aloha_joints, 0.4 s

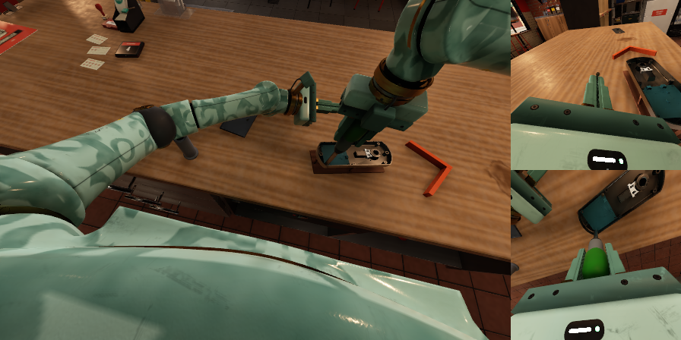R joints 107 39 -87 121 133 -114 -53, 428 -135 176, 0 1 -100, -14 -99 0, 35. L joints 68 14 -74 73 131 -23 93, 592 -131 97, 26 -95 -19, -92 -19 -35, 2. Torso joints 230. Base. Camera 172 14 480, 40 9 -91, 23 -97 0
[1.180, 0.243, -1.296, 1.281, 2.279, -0.394, 1.630, 0.01, 1.859, 0.684, -1.517, 2.108, 2.320, -1.985, -0.923, 0.32, 0.230, 0.000, 0.000, 0.000]

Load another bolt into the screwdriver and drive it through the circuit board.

[1.180, 0.242, -1.296, 1.279, 2.280, -0.396, 1.630, 0.00, 1.850, 0.683, -1.519, 2.105, 2.310, -1.983, -0.925, 0.23, 0.230, 0.000, 0.000, 0.000]
